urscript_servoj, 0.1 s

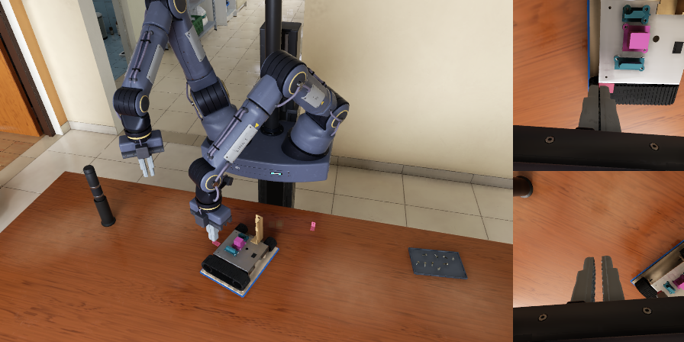R joints -30 17 -38 107 -11 57 148, 413 -272 253, 0 0 -100, -51 86 0, 7. L joints -35 61 -7 80 -14 50 18, 490 -59 116, 1 0 -100, 38 92 0, 0. Torso joints 536. Base. Camera 1143 244 915, -76 -20 -62, -24 97 -1
servoj([-0.5159, 0.3050, -0.6653, 1.8677, -0.1938, 0.9909, 2.5815]) # right
rq_move(238) # right
servoj([-0.6056, 1.0647, -0.1272, 1.3919, -0.2455, 0.8734, 0.3177]) # left
rq_move(255) # left
set_torso([0.536])
set_base([0.000, 0.000, 0.0000])

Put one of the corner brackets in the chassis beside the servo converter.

servoj([-0.5164, 0.3055, -0.6650, 1.8675, -0.1934, 0.9922, 2.5818]) # right
rq_move(235) # right
servoj([-0.6029, 1.1143, -0.1428, 1.3612, -0.2299, 0.8658, 0.3654]) # left
